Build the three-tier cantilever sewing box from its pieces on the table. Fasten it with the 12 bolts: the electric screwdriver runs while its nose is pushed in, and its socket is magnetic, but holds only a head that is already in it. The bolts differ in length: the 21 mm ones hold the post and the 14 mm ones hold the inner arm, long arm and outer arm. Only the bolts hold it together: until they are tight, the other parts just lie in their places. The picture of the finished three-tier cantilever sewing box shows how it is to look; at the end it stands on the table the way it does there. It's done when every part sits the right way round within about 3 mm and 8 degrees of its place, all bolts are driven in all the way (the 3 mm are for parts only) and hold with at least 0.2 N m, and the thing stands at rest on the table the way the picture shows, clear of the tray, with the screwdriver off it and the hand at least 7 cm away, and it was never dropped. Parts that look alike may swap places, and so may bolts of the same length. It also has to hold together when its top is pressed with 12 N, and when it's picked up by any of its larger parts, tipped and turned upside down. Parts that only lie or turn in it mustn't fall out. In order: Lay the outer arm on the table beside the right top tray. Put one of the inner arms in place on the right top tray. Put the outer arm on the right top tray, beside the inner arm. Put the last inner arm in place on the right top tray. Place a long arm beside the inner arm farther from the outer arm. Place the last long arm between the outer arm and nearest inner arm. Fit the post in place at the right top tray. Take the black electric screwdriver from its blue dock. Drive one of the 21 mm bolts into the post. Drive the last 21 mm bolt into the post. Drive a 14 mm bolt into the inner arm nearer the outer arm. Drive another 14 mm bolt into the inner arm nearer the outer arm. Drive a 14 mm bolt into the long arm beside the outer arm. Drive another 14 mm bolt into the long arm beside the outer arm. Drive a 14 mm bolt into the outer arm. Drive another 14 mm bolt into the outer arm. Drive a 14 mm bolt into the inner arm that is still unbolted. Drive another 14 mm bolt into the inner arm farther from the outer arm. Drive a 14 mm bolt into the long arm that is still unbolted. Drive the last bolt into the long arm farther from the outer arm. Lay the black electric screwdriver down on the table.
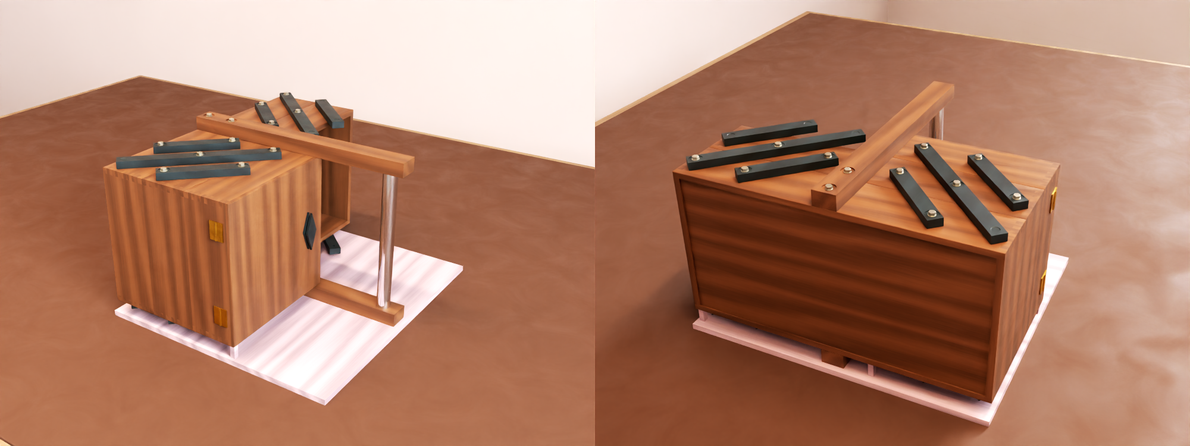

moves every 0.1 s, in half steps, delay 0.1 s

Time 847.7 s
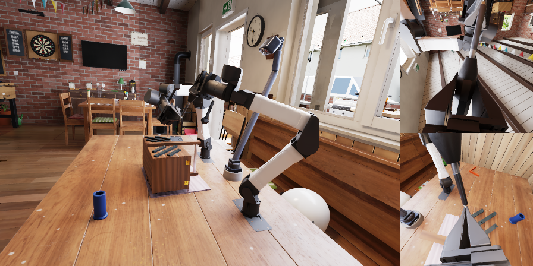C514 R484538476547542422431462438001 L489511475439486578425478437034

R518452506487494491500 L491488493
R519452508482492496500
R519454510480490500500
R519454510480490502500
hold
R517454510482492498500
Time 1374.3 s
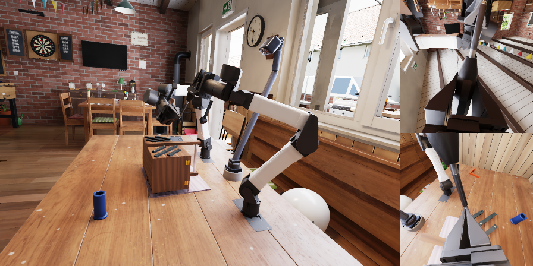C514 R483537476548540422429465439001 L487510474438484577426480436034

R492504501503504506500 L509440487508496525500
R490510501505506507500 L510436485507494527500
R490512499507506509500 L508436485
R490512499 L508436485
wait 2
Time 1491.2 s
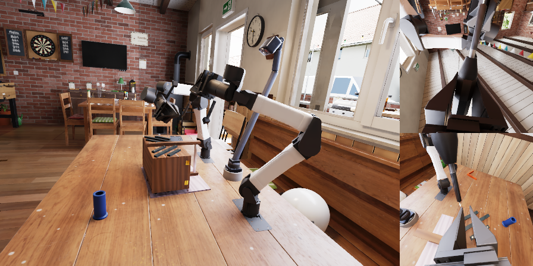C514 R478536475546539420436452440014 L490510473438484577426478436034

R420538392447490571500 L457474447517460496500
R428530392442492573500 L439484426520446484500
R432528395443496571500 L428498412520436476500
R436538397445498565500 L423512404521430472500
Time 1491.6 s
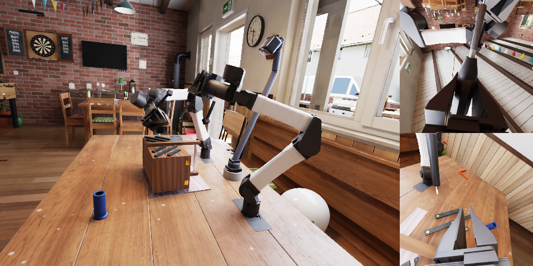C514 R469544462541534415453428449014 L485512469429487569433485427034

R440544399448500559500 L425530402517428470500
R444552400450502555500 L430548400513428471500
R449558406453502552500 L437546407512434479500
R456556417457502548500 L444528418513444491500
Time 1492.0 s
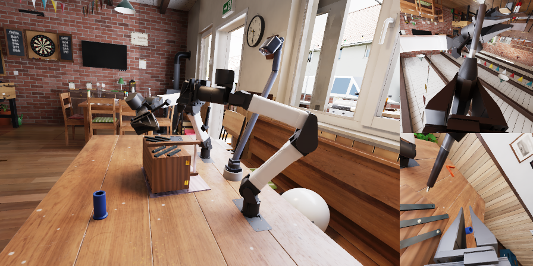C514 R462547450535523409476409467014 L475525458411504545455499411034

R463546432461502544500 L458510438512458505500
R471534449468502537500 L476492457511474515500
R480526462473502529500 L490474477
R485524470480502522500 L497460488
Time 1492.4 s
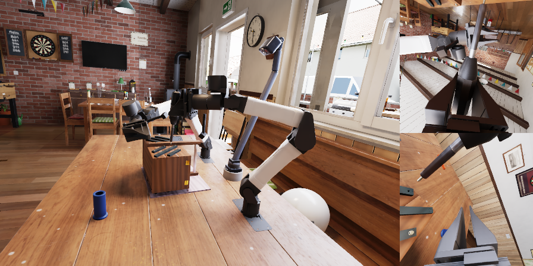C514 R457553442531514406492402482014 L470536450405515528472503404034

R490524477 L499442492
hold
hold
hold
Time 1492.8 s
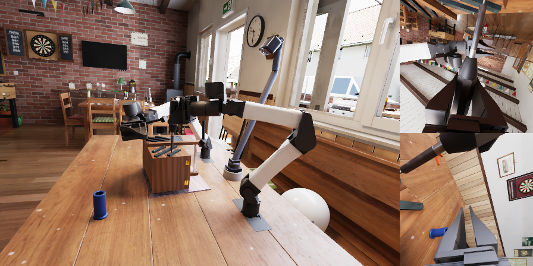C514 R456552440530509405500400490014 L471541450405517527473503404034

hold
hold
R499536488
hold
hold
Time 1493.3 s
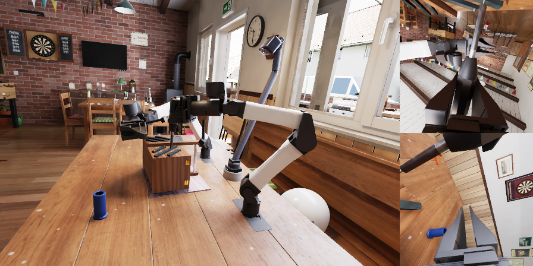C514 R456551440530508405500400491014 L470540450405516527473503404034

hold
hold
hold
hold
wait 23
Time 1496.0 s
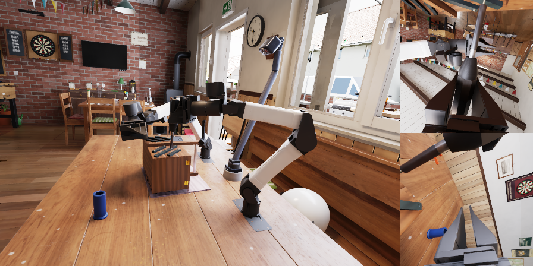C514 R456551440530509405500400491014 L470540450405516527473503404034

hold
hold
hold
hold
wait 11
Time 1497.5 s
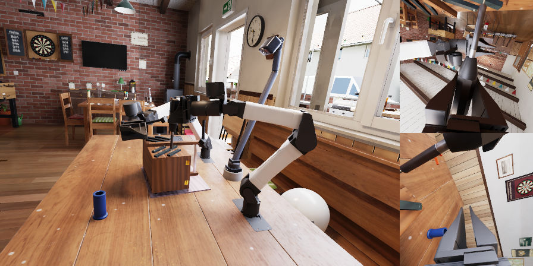C514 R456552440530509405500400491014 L470540450405516527473503404034

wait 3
L496420496
L490422501511498529500
L481424506511500527500
L479428506
L475432508510500525500
L477432506
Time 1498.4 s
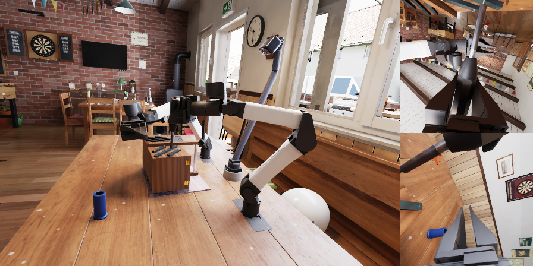C514 R456552440530509405500400491014 L470540450405516527473504404034

L480430504510500525500
L481436504510500523500
L484442502508500521500
L484448500504500520500
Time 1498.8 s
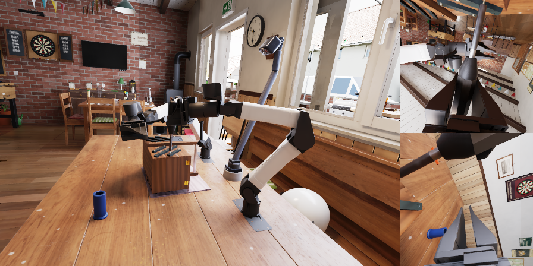C514 R456552440530509405500400491014 L469542451406519527473504404034

L486450499502500520500
L488450501504500520500
L488448503508500519500
hold
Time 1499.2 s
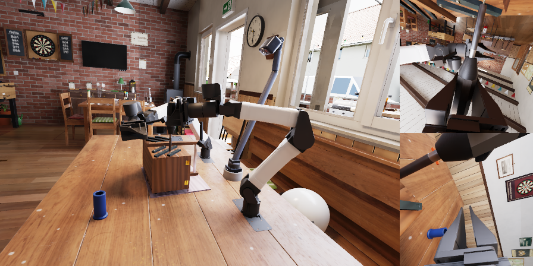C514 R456552440530509405500400491014 L468543451406519527473504404034

L488448503
L488448503506500521500
L486446501502500522500
hold
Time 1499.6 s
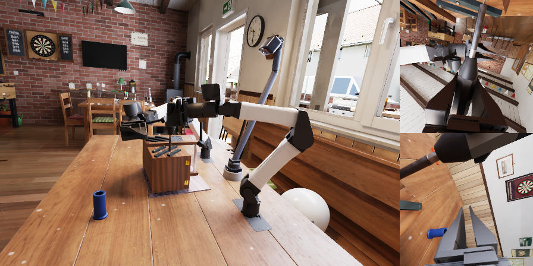C514 R456552440530509405500400491014 L468543451406520527473504404034

hold
L488444503506500523500
L488442503508500521500
L488442503510500521500
hold
L488442503506500523500
L488442501502500524500
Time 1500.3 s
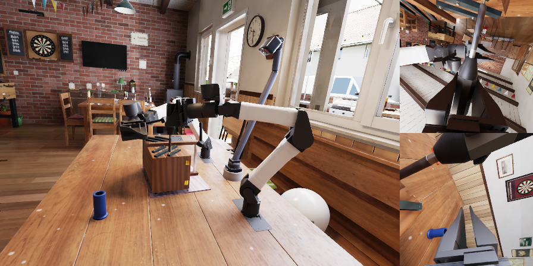C514 R456552440530509405500400491014 L468544451406520527473504404034

hold
L486442503
L486442503506500523500
L485440505510500523500
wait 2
L486438503506500525500
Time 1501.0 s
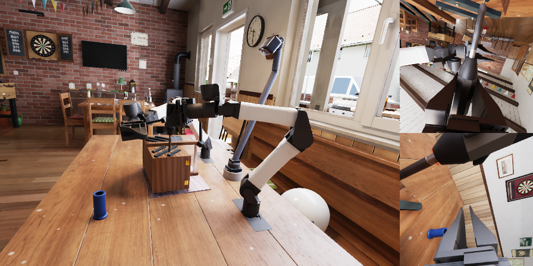C514 R456552440530509405500400491014 L468544451406520527473504404034

L484440502504500524500
hold
L484442502
hold
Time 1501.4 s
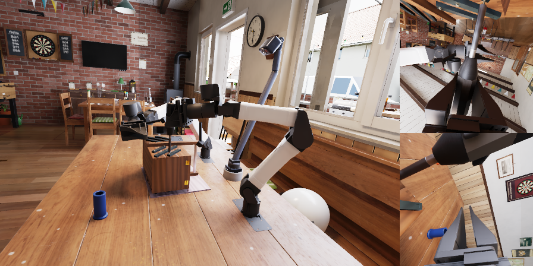C514 R456552440530509405500400491014 L468544451406521527473504404034

hold
hold
hold
hold
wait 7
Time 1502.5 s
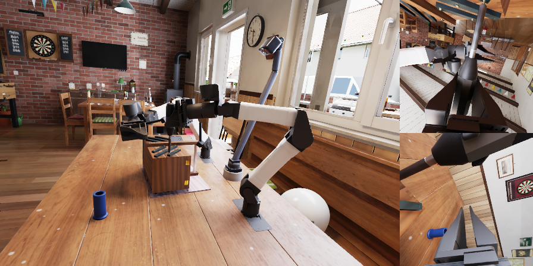C514 R456552440530509405500400491014 L468544451406521527473504404034

hold
hold
hold
hold
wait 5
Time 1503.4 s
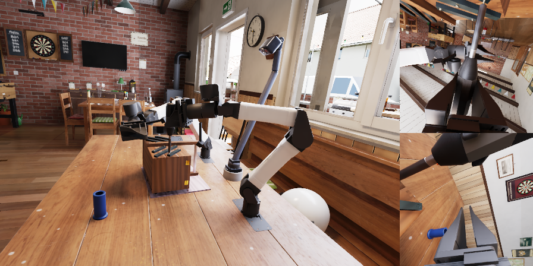C514 R456552440530509405500400491014 L468544451406521527473504404034

hold
hold
hold
hold
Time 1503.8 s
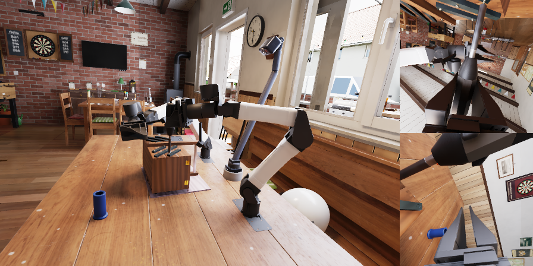C514 R456552440530509405500400491014 L468545451406521527473504404034

hold
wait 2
L488438503504500522500
L492442503
L492448503502500518500
